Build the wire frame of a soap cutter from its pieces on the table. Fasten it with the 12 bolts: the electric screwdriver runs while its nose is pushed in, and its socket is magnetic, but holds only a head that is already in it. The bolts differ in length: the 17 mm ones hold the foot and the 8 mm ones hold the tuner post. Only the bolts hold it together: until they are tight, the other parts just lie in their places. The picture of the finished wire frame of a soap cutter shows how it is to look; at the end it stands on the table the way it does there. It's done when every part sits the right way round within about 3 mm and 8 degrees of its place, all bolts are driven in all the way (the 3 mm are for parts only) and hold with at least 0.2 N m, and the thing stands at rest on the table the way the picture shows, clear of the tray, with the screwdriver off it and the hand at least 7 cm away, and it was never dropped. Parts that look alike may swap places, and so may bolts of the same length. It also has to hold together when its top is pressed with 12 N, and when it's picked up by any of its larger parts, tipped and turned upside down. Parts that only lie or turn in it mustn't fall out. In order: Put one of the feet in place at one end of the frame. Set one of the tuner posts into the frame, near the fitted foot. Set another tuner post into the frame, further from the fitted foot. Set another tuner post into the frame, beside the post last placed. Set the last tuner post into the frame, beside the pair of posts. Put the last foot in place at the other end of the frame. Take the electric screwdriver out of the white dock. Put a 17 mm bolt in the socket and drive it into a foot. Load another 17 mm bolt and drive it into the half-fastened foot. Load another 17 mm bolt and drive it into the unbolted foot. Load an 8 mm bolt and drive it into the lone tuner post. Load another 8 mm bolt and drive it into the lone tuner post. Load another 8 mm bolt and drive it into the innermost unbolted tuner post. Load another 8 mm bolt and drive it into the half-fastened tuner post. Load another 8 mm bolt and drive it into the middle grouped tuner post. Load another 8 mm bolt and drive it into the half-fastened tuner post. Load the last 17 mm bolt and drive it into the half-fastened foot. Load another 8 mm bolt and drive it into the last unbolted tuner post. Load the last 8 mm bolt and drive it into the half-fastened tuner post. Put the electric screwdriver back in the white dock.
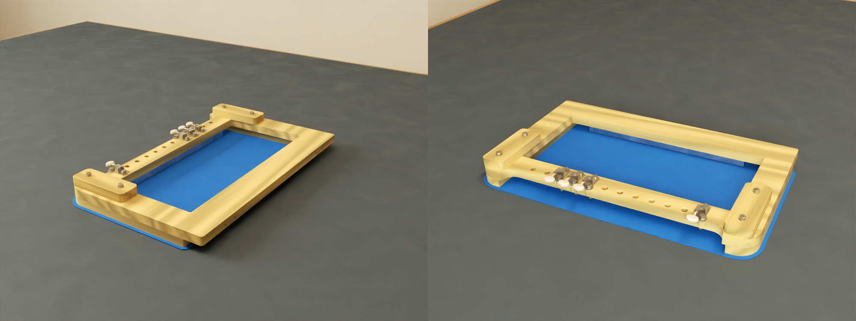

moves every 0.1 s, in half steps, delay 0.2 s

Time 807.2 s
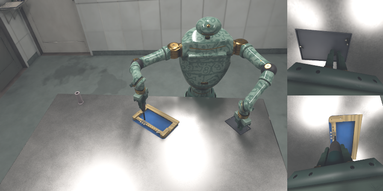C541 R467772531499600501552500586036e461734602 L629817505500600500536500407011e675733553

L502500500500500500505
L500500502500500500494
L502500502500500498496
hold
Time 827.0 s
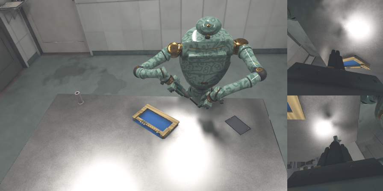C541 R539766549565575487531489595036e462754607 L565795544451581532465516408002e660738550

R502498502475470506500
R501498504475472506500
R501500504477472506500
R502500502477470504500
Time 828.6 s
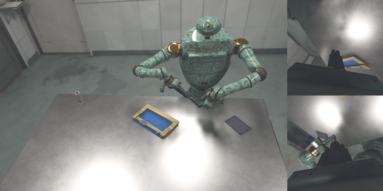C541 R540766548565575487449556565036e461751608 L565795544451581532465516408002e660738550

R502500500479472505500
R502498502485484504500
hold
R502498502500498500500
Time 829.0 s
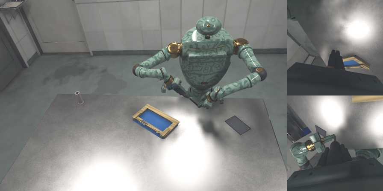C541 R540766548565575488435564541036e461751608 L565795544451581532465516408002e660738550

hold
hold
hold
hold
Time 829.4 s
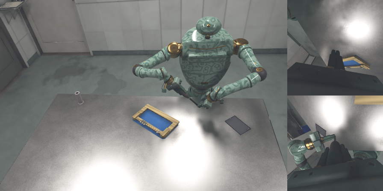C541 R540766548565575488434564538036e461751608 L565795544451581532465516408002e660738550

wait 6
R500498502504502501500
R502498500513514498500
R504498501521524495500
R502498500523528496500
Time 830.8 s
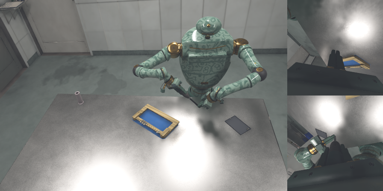C541 R540766548565575488446557562036e461751607 L565795544451581532465516408002e660738550

R502498500523530496500
R504498503523528494500
R504498503525528494500
R501498504525530494500
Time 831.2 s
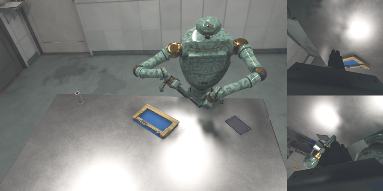C541 R540766548565575488463545581036e461752607 L565795544451581532465516408002e660738550

R502500502525530494500
R500500502525528494500
R500500500525528496500
R502498500523528496500
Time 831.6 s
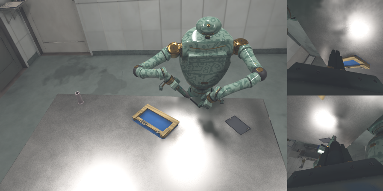C541 R540766548565575488484529594036e461753607 L565795544451581532465516408002e660738550

R504498499523528496500
R504496501525528496500
R504496501525530494500
R503498505523530494500
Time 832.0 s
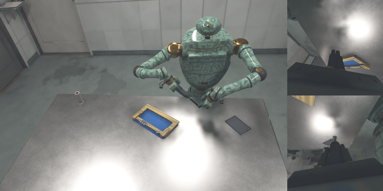C541 R540766548565575488505511599036e462753606 L565795544451581532465516408002e660738550

R503498505523528494500
R502498502523528494500
R502500500525528494500
R502500500525528494500
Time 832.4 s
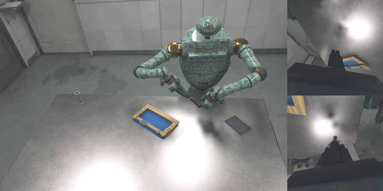C541 R540766549564576488528492596036e462754606 L565795544451581532465516408002e660738550

R502498500523526496500
R502498500513516496500
hold
hold
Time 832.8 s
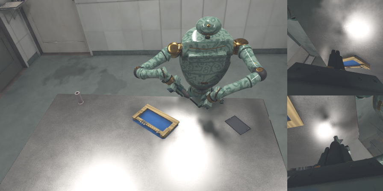C541 R540766549564576488546474585036e463754606 L565795544451581532465516408002e660738550

hold
hold
hold
Re498494502
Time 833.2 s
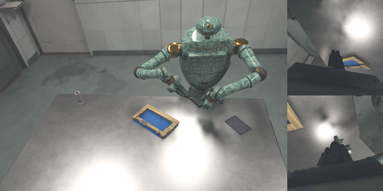C541 R540766549564576488548472583036e463755606 L565795544451581532465516408002e660738550

hold
hold
hold
hold
hold
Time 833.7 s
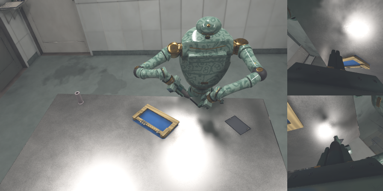C541 R540766549564576488548472583036e462754606 L565795544451581532465516408002e660738550

hold
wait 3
L500500502500500500515
L500500502500500500513
hold
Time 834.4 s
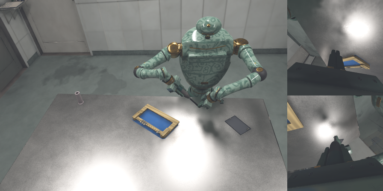C541 R540766548564576488548472583036e462754606 L565795544451581532465516408002e660738550

R502498502
hold
R500496502 L502498500
R497492504 L502496500
R493488503 L504492499
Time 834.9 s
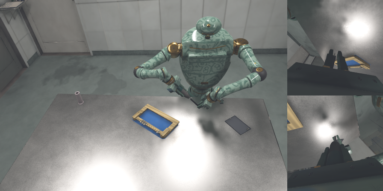C541 R540767549565575488548472583036e462754606 L565795544451581532465516408015e660738550

R489486504 L511490498498500500494
R480484501500500502500 L525490496496500497500
R468484499501500506500 L543492497495502493500
R451486492502500511500 L565494497493502491500
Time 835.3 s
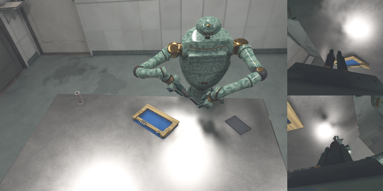C541 R539765549565575488548472583036e462753607 L566794543451581532465515407007e661737551

R434492485503500517500 L586498494490502486500
R415498477504500523500 L602500497489502484500
R401502473505500527500 L611500501487504482500
R394506470505502531500 L615502501487504482500
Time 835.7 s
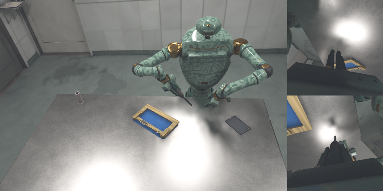C541 R528763547558580490549475583036e460748608 L580793542457586528466513407007e671733552

R391508471504502533500 L613504501487504482500e568462532
R390510469504500533500 L614504499487504480500
R390508467505500531500 L614500499487504480500
R390506467506500534500 L613500501487504480500
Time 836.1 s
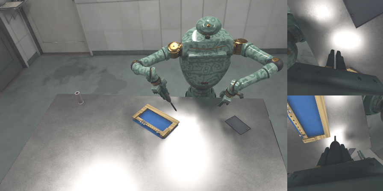C541 R506765540539592493554483582036e459741607 L604793542468593520465508407007e686725558

R390504467506500534500 L615500503487504480500
R398506470505500531500 L615500501489504480500
R409508476504502527500 L615498501489504480500
R428512482503500521500 L609498500489504480500
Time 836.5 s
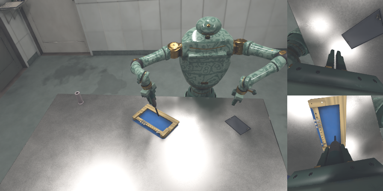C541 R482767533517599498557492582036e460734603 L628793542482598511463503407007e700720568

R449514487501500516500 L602500499489504482500
R473516491500500510500 L582500498492504485500e530490540
R490516496e500506498 L559498500494502489500
R496512501 L534498502e511498516
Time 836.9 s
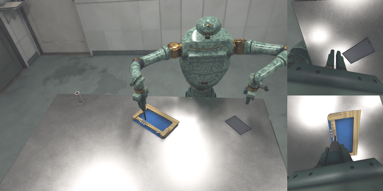C541 R466770529501600500558499582036e462732600 L651793542495600503461501408007e712718580

R498510502 L518502501499500496500
R500498500
hold
hold
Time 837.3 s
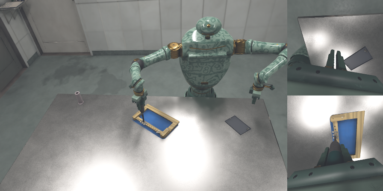C541 R465773528500600500558500582036e462733600 L659793542500600500460500408007e715718584

R500498500
L500498500
hold
hold
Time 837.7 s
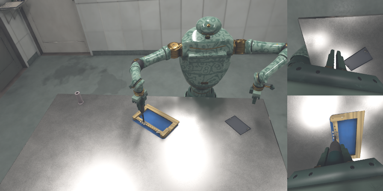C541 R465774528500600500558500582036e462733600 L660793542501600500460500408007e715717584

hold
hold
hold
hold
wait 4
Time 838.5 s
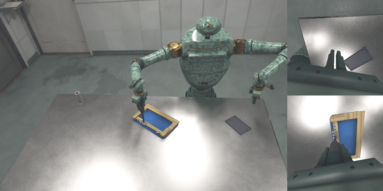C541 R465774528500600500558500582036e462733600 L660793542501600500460500408007e715717584

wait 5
R498498500
R498502500
R500504502
R500502502
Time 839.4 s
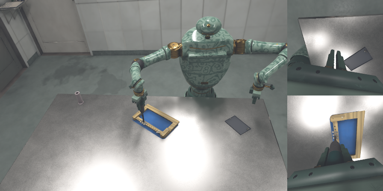C541 R465774528500600500558500582036e462733599 L660793542501600500460500408007e715717584

hold
R500498500
hold
R502498500
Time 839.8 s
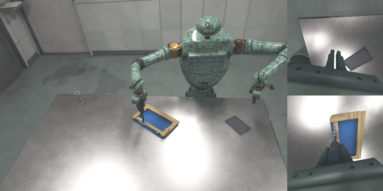C541 R464775528500600500558500582036e462734600 L660793542501600500460500408007e715717584

R504498503
R501498504
R499498504
hold
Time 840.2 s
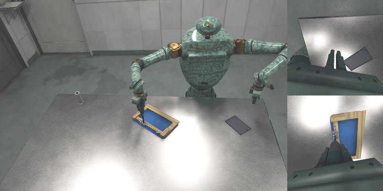C541 R465775528500600500558500582036e462734599 L660793542501600500460500408007e715717584

R498500502
R498500500
hold
R502498498
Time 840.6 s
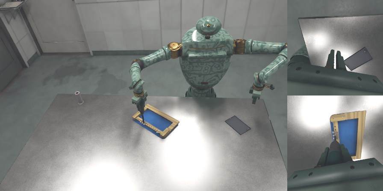C541 R464776528500600500558500582036e462734600 L660793542501600500460500408007e715717584

R504498499500500502500
R504498503
R501498504
R499498506
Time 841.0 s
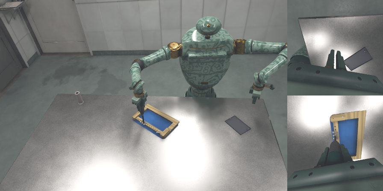C541 R465776528499600501558500582036e462734599 L660793542501600500460500408007e715717584

R497498506
R496498501
R496498499
R500500500
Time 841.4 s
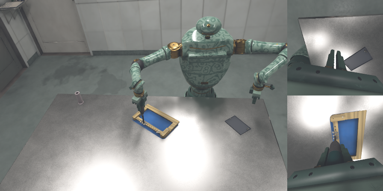C541 R464776528500600499558501582036e461734600 L660793542501600500460500408007e715717584

R502498500
hold
hold
hold
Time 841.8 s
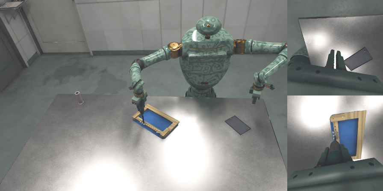C541 R464776528500600500558500582036e462734600 L660793542501600500460500408007e715717584

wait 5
R500500502
R500506502
R500508502
R500508500
R500508500
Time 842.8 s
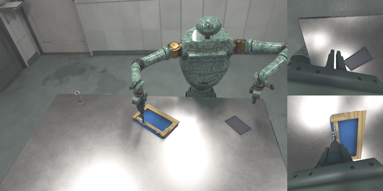C541 R464776528500600500558500582036e462734600 L660793542500600500460500408007e715717584

R500508500
R500508502
R500510502
hold
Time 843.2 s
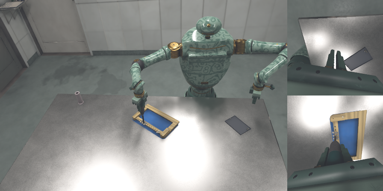C541 R465777528499600500558500582036e462735600 L660793542500600500460500408007e715717584

hold
R498510500
hold
R500512500
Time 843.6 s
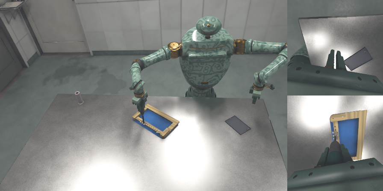C541 R465777528499600500558501582036e462735600 L660793542500600500460500408007e715717584

hold
hold
hold
hold
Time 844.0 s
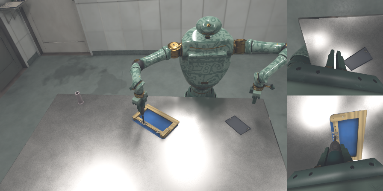C541 R465777528499600500558501582036e462735600 L660793542500600500460500408007e715717584

hold
hold
R498512502
hold
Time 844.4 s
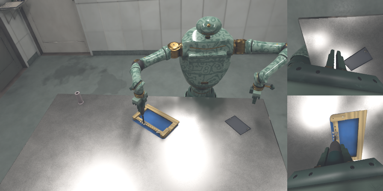C541 R465777528499600500558500582036e462735600 L660793542500600500460500408007e715717584

hold
hold
hold
hold
